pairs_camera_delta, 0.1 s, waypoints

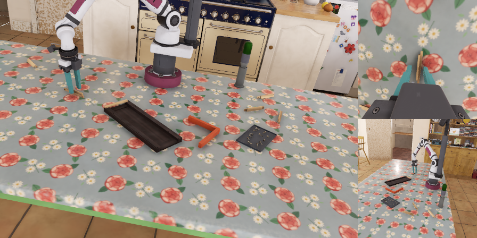R -415 -124 1314, -5 79 62, -50 52 -70, 31. Camera 644, 12 -85 -51

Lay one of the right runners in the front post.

position x=+3 y=+1 z=+7 rotation rx=+0.5 ry=+0.2 rz=-0.2
